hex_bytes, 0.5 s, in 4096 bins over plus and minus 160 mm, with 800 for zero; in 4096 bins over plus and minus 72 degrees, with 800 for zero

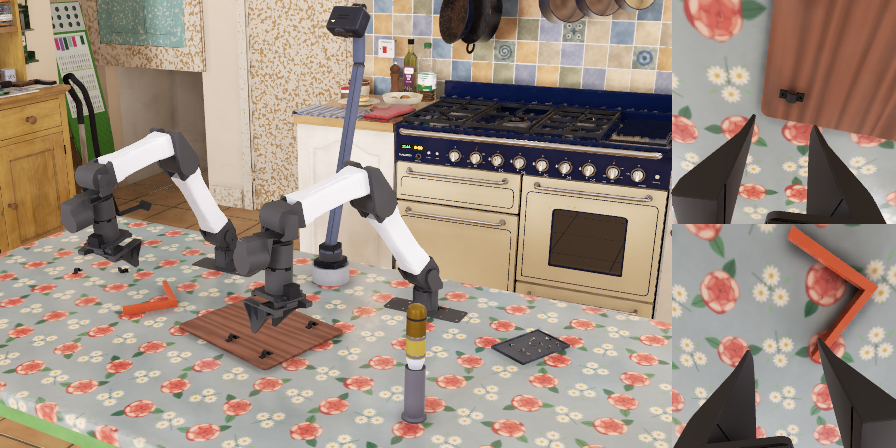R -526 725 1889, 4 99 17, 90 4 -42, 63. L -158 754 1578, -4 100 -5, 70 7 71, 54. Camera 1600, 0 32 95, 100 1 0

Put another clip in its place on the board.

A884339798098A979651C3707D6823A4A83792100F
